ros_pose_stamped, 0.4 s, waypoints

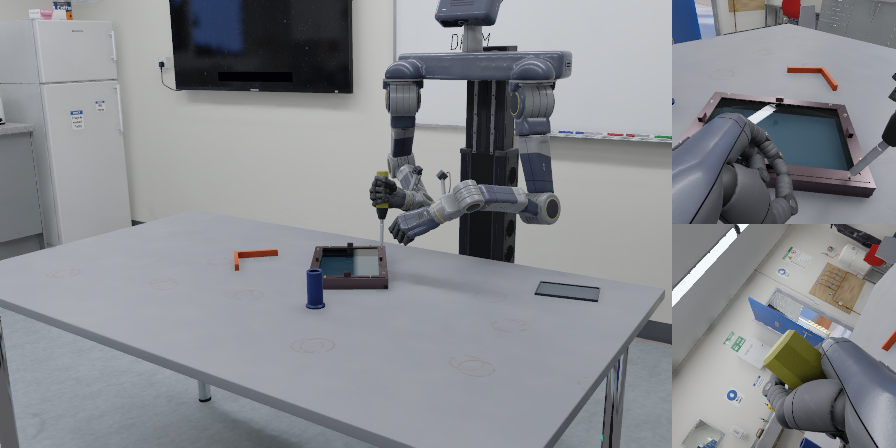R 352 -120 222, 83 45 33, 42 -89 15, 0, tips 37 65 102, 20 35 71, 5 33 71, -9 29 68, -21 29 64. L 392 -31 90, -33 -58 -74, -82 57 -8, 0, tips 18 -40 106, 19 -51 108, 6 -44 68, -10 -41 61, -22 -40 56. Base. Camera 1998 937 602, -78 -58 -24, -59 81 -2
right_pose: {position: {x: 0.3522, y: -0.1197, z: 0.2223}, orientation: {x: -0.549, y: -0.185, z: -0.803, w: 0.138}}
right_gripper: {position: 0.0000}
right_thumb: {thumb_x: 0.0365, thumb_y: 0.0653, thumb_z: 0.1016}
right_index: {index_x: 0.0196, index_y: 0.0353, index_z: 0.0710}
right_middle: {middle_x: 0.0055, middle_y: 0.0335, middle_z: 0.0709}
right_ring: {ring_x: -0.0087, ring_y: 0.0291, ring_z: 0.0676}
right_little: {little_x: -0.0208, little_y: 0.0290, little_z: 0.0645}
left_pose: {position: {x: 0.3920, y: -0.0313, z: 0.0903}, orientation: {x: 0.419, y: -0.833, z: 0.199, w: 0.300}}
left_gripper: {position: 0.0000}
left_thumb: {thumb_x: 0.0176, thumb_y: -0.0401, thumb_z: 0.1059}
left_index: {index_x: 0.0194, index_y: -0.0512, index_z: 0.1077}
left_middle: {middle_x: 0.0061, middle_y: -0.0439, middle_z: 0.0684}
left_ring: {ring_x: -0.0096, ring_y: -0.0413, ring_z: 0.0613}
left_little: {little_x: -0.0216, little_y: -0.0403, little_z: 0.0557}
base: {forward: 0.0000, left: 0.0000, turn_left: 0.000}

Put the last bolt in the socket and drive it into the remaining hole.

right_pose: {position: {x: 0.3526, y: -0.1201, z: 0.2195}, orientation: {x: -0.552, y: -0.183, z: -0.802, w: 0.138}}
right_thumb: {thumb_x: 0.0340, thumb_y: 0.0713, thumb_z: 0.0986}
right_index: {index_x: 0.0217, index_y: 0.0452, index_z: 0.0550}
right_middle: {middle_x: 0.0056, middle_y: 0.0454, middle_z: 0.0578}
right_ring: {ring_x: -0.0098, ring_y: 0.0430, ring_z: 0.0534}
right_little: {little_x: -0.0220, little_y: 0.0408, little_z: 0.0454}
left_pose: {position: {x: 0.3918, y: -0.0314, z: 0.0904}, orientation: {x: 0.419, y: -0.833, z: 0.199, w: 0.300}}
left_thumb: {thumb_x: 0.0179, thumb_y: -0.0415, thumb_z: 0.1050}
left_index: {index_x: 0.0200, index_y: -0.0489, index_z: 0.1060}
left_middle: {middle_x: 0.0061, middle_y: -0.0440, middle_z: 0.0683}
left_little: {little_x: -0.0213, little_y: -0.0405, little_z: 0.0550}
